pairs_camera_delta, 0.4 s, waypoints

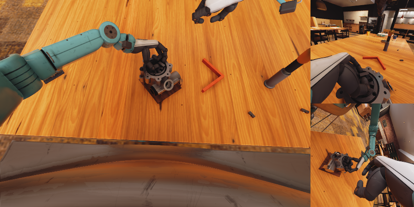R 151 -246 445, -10 5 99, -98 16 -11, 10, tips 17 30 107, 18 64 108, 7 44 74. L 25 -153 591, 53 71 46, -66 69 -30, 12, tips 17 -28 107, 17 -66 108, 7 -44 75. Base. Head 3 66. Camera 593, 0 -40 -92

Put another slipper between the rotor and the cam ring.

R: position x=+0 y=+0 z=+0 rotation rx=+0.3 ry=+0.0 rz=+0.2 grip=-1 index index_x=+0 index_y=+0 index_z=+0 middle middle_x=+0 middle_y=+0 middle_z=-1 | L: position x=+0 y=+0 z=+0 rotation rx=+0.1 ry=+0.4 rz=-0.2 grip=-7 thumb thumb_x=+0 thumb_y=-4 thumb_z=+0 index index_x=+0 index_y=+5 index_z=+0 middle middle_x=+0 middle_y=+0 middle_z=+0
